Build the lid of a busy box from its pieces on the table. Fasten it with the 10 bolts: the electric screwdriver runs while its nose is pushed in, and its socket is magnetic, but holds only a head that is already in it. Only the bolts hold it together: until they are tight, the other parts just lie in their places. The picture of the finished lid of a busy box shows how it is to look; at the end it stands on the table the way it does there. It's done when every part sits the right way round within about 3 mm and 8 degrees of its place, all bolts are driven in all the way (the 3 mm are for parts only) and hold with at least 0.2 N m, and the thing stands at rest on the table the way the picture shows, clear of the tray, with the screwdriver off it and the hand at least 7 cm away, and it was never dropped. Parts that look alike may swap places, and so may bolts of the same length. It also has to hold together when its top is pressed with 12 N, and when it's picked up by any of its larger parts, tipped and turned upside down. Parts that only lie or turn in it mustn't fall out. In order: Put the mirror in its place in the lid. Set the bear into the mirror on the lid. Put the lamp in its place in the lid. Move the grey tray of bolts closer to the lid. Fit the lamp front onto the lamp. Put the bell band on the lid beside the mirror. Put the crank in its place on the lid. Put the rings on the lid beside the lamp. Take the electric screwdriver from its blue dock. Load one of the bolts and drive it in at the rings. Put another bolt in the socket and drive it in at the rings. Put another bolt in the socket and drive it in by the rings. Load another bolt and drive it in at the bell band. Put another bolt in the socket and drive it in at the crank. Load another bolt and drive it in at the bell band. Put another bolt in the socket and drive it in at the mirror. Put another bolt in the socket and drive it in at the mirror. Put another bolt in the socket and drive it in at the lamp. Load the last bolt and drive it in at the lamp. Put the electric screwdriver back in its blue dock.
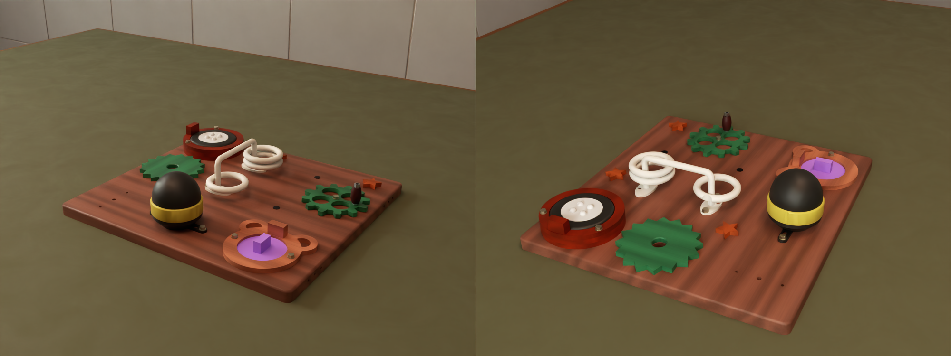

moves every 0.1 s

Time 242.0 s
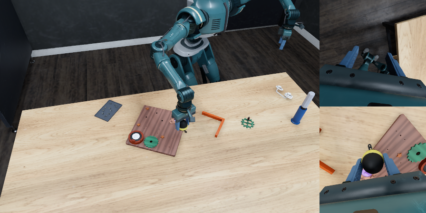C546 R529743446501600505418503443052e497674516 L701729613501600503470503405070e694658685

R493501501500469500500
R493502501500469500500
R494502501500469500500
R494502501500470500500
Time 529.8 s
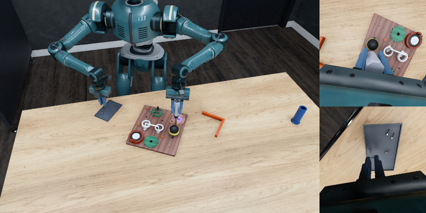C546 R416753503495600497595504469010e356691543 L519727456497594466401503516028e574670528

hold
L500505499
hold
hold
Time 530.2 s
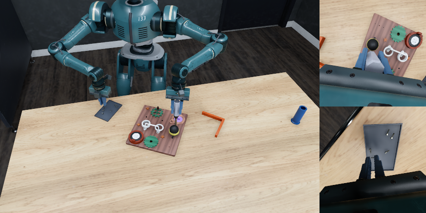C546 R416753503495600497595504469010e356691543 L519727456498594466401503516028e574670527

hold
L501504500
hold
hold
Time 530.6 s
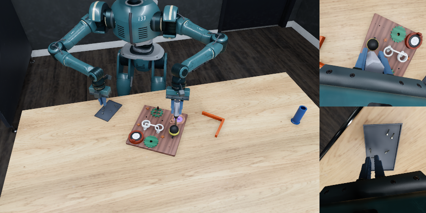C546 R416753503495600497595504469010e356691543 L519727456498594466401503516028e574670528

hold
hold
hold
hold
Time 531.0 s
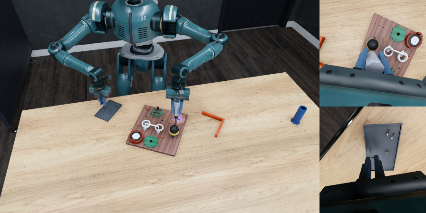C546 R416753503495600497595504469010e356691543 L519727456497594466401503516028e574670528

hold
hold
hold
hold
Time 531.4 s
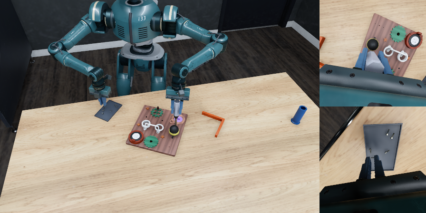C546 R416753503495600497595504469010e356691543 L519727456497594466401503516028e574670528

hold
hold
hold
hold
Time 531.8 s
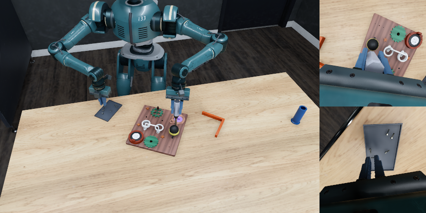C546 R416753503495600497595504469010e356691543 L519727456497594466401503516028e574670528

hold
hold
hold
hold
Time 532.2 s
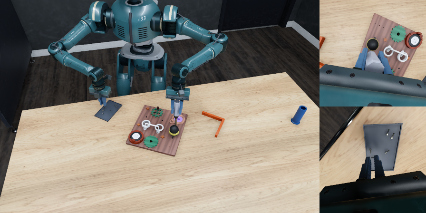C546 R416753503495600497595504469010e356691543 L519727456497594466401503516028e574670528

hold
hold
hold
hold
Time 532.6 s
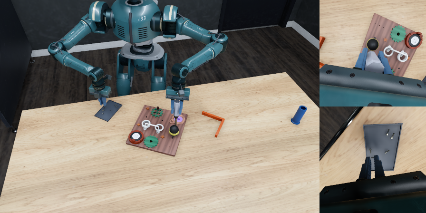C546 R416753503495600497595504469010e356691543 L519727456497594466401503516028e574670528

hold
hold
hold
hold
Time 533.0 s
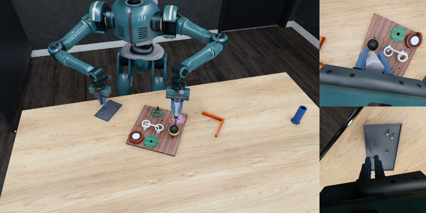C546 R416753503495600497595504469010e356691543 L519727456497594466401503516028e574670528

hold
hold
hold
hold
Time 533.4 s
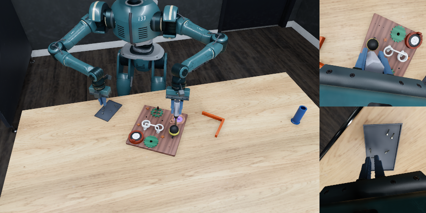C546 R416753503495600497595504469010e356691543 L519727456497594466401503516028e574670528

hold
hold
hold
hold
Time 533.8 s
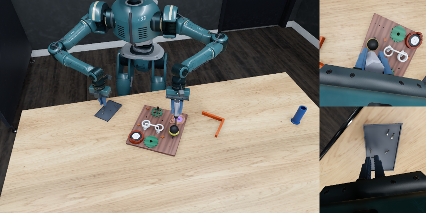C546 R416753503495600497595504469010e356691543 L519727456497594466401503516028e574670528

hold
hold
hold
hold
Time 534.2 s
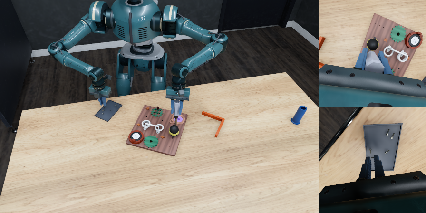C546 R416753503495600497595504469010e356691543 L519727456497594466401503516028e574670528

hold
hold
hold
hold
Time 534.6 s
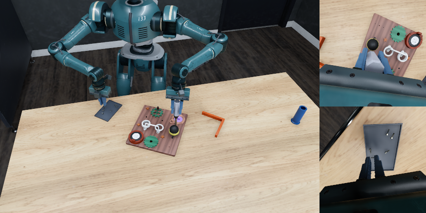C546 R416753503495600497595504469010e356691543 L519727456497594466401503516028e574670528

hold
hold
hold
hold
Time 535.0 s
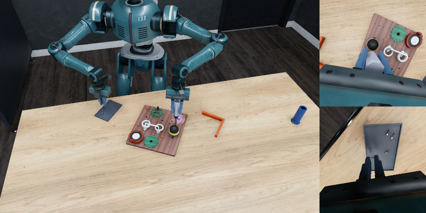C546 R416753503495600497595504469010e356691543 L519727456497594466401503516028e574670528

hold
hold
hold
hold
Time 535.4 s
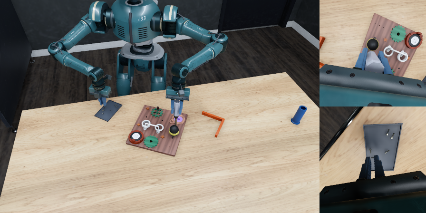C546 R416753503495600497595504469010e356691543 L519727456497594466401503516028e574670528

hold
hold
hold
hold
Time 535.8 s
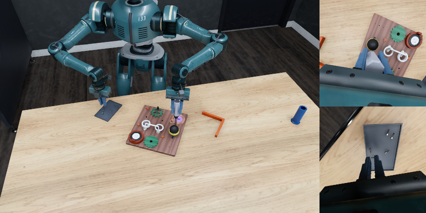C546 R416753503495600497595504469010e356691543 L519727456497594466401503516028e574670528

hold
hold
hold
hold
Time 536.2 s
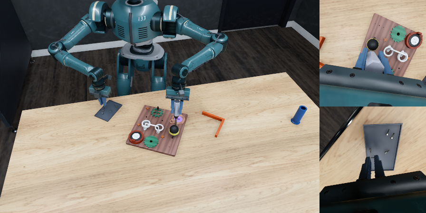C546 R416753503495600497595504469010e356691543 L519727456497594466401503516028e574670528

hold
hold
hold
hold
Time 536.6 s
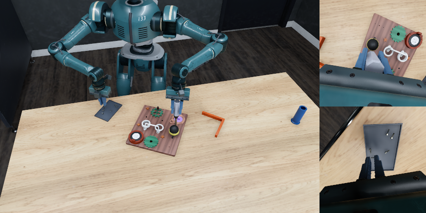C546 R416753503495600497595504469010e356691543 L519727456497594466401503516028e574670528

hold
hold
hold
R500500500500501500503 L500502500
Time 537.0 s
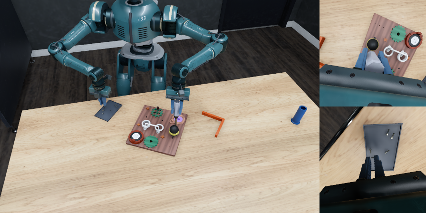C546 R416753503495600497595504469010e356691543 L519727456497594466401503516028e574670528

R501500499500504500500 L501484500
R501501499501507500496 L500463500
R501500500500514500500 L491451500
R501500500500521500500 L480455502
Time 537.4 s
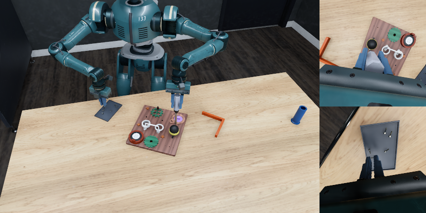C546 R417753503495600498591504458008e356691543 L518715456497594467401503516028e573666527

R502501499500527500500 L468466505
R504500499500530500500 L459474507e478485483
R503499499500532500500e502504499 L452480509
R503500499500532500500 L450481511
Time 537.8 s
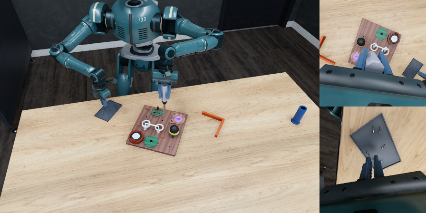C546 R419753502495600501564504423008e358694543 L501703459498594466401504516028e564660520

R503500499499533500500 L448481511
R503501500500533500500 L448483511
R503500499500533500500 L447482510
R503500499500532500500 L448482511
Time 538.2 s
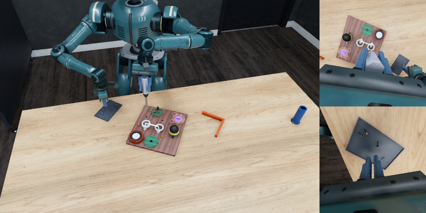C546 R422753500495600503520504402008e359695542 L478695464498594466401504516028e548654512

R503500499500532500500 L453484511
R503500499499533500500 L459487511
R503500499499533500500 L470491508
R503500499500532500500 L482494504
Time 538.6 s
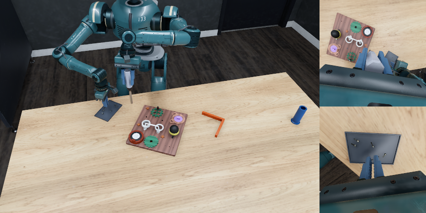C546 R424753498497600504471503404008e360698543 L461690468498594466401504516028e533650508

R503500499500532500500 L492497501
R504500499500532500500
R503500499500533500500
R503501499500532500500
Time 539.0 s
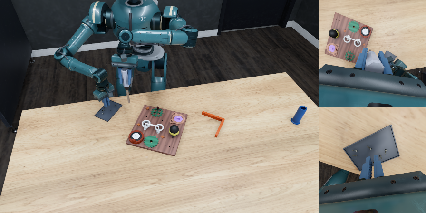C546 R425753496500600505430503429008e362700542 L459689469498594466401503516028e531650508

R504501499500533500500
R504500499500533500500
R503501500500532500500
R503501500500532500500
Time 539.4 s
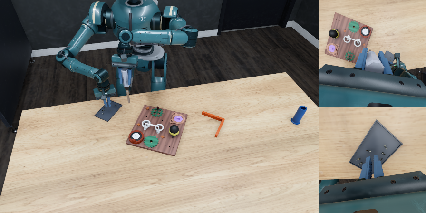C546 R426754494502600505404504471008e364703543 L459689469498594466401503516028e531650508

R503500500500532500500
R504499499500532500500
R503500499500532500500
R503500499500533500500
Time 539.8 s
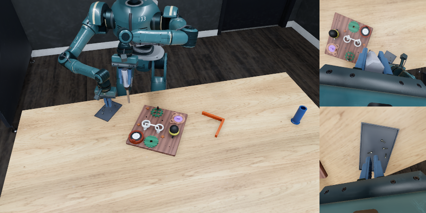C546 R426754493504600503402504519008e366706543 L459689469498594466401503516028e531650508

R503500499500533500500
R503500499500533501500
R503499499500532501500
R503500499500532500500
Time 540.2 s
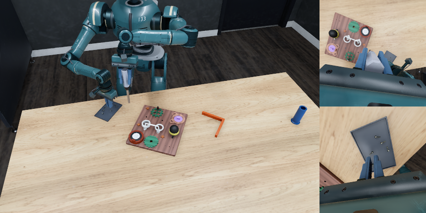C546 R425753492505600501423503563008e369709543 L459689469498594466401503516028e531650508

R503500499500532500500
R503500499500533500500e503502499
R503500499500532500500
R502500499500532500500
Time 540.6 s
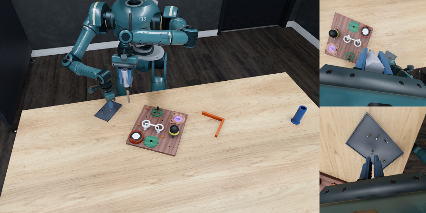C546 R424753492505600499461503592008e371711543 L459689469498594466401503516028e531650508

R503500499500530500500
R502500499500526500500
R502500499500518500500
R501501501500511500500
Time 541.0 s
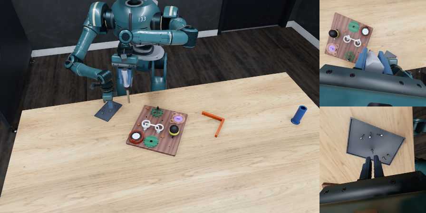C546 R425753493504600497498503600008e373713544 L459689469498594466401503516028e531650508

hold
R500500500500502500500
hold
hold
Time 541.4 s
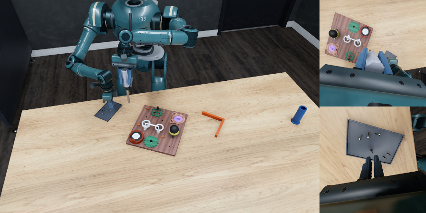C546 R425754494504600497503503600008e373714544 L459689469498594466401503516028e531650508

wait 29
R500501500
R500503500500499500500
R500507500500498501500
R500510500500498501500
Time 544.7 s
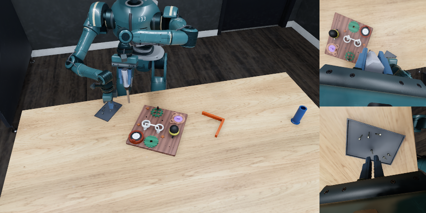C546 R425755493503600497502503600008e373714544 L459689469498594466401503516028e531650508

R500513500500498500500
R500514499500498499500
R500514500
R500510501499499500500
